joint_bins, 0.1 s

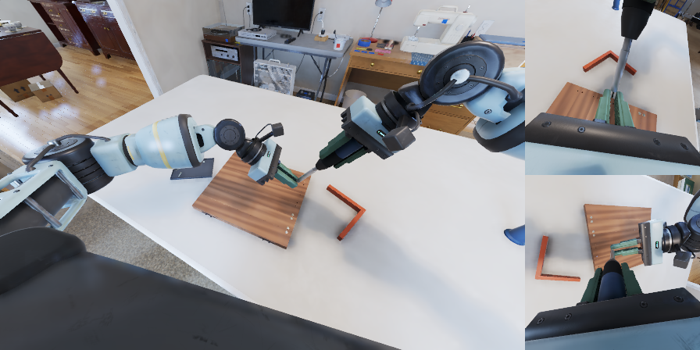R joints 126 37 -84 101 -71 70 -116, 512 -62 984, 0 50 -87, 0 87 50, 32. L joints 101 38 -79 101 106 -47 139, 511 11 877, 0 -79 -61, -100 0 0, 9. Torso joints 360. Base. Head 14 50. Camera 205 19 1256, 62 16 -77, 24 -97 0

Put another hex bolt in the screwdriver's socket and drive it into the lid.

129 128 129 128 129 129 129 0 134 132 125 131 133 129 127 22 126 128 128 128 128 128
